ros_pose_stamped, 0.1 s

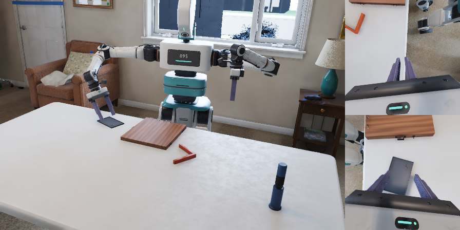R 404 -406 49, 13 44 -89, 93 -37 -5, 86. L 390 320 235, 0 0 -100, -100 0 0, 16. Base. Camera 2025 326 767, -91 -19 -37, -21 98 3
right_pose: {position: {x: 0.4037, y: -0.4064, z: 0.0490}, orientation: {x: -0.807, y: -0.540, z: -0.182, w: 0.153}}
right_gripper: {position: 0.0858}
left_pose: {position: {x: 0.3895, y: 0.3205, z: 0.2348}, orientation: {x: 0.707, y: -0.707, z: 0.003, w: 0.000}}
left_gripper: {position: 0.0160}
base: {forward: 0.0000, left: 0.0000, turn_left: 0.000}

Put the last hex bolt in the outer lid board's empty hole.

right_pose: {position: {x: 0.4113, y: -0.4147, z: 0.0453}, orientation: {x: -0.756, y: -0.550, z: -0.274, w: 0.225}}
right_gripper: {position: 0.0457}
left_pose: {position: {x: 0.3897, y: 0.3205, z: 0.2347}, orientation: {x: 0.707, y: -0.707, z: 0.002, w: 0.000}}
base: {forward: 0.0000, left: -0.0001, turn_left: 0.000}
